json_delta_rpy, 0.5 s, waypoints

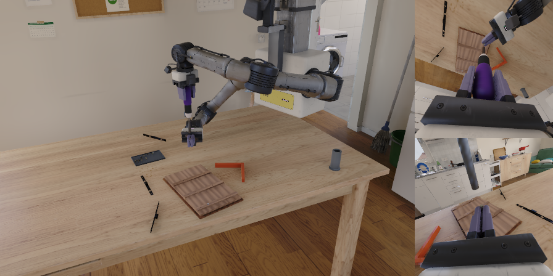R 521 -97 137, 65 76 1, 76 -65 0, 2. L 525 -90 355, 1 1 -100, -100 -3 -1, 35. Base. Camera 1201 984 763, -52 -73 -43, -80 60 -4

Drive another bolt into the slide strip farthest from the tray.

{"right": {"position": {"x": 0.1, "y": 0.1, "z": 0.1}, "grip": 0.00}, "left": {"position": {"x": -1.1, "y": -3.6, "z": -1.2}, "grip": 0.02}}
